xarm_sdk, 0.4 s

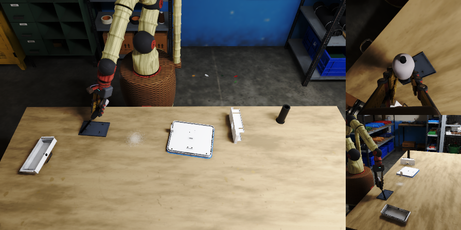R 418 -228 843, 17 -32 -93, 63 76 -15, 29. Base. Camera 1373 171 1893, -66 0 -75, 0 100 0
arm.set_servo_cartesian([418.2, -228.2, 843.4, -171.0, 19.3, 143.2])
arm.set_gripper_position(185)
base.move(0.0, 0.0, 0.0)

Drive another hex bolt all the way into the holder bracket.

arm.set_servo_cartesian([414.8, -231.9, 842.6, -171.1, 19.5, 143.7])
arm.set_gripper_position(0)
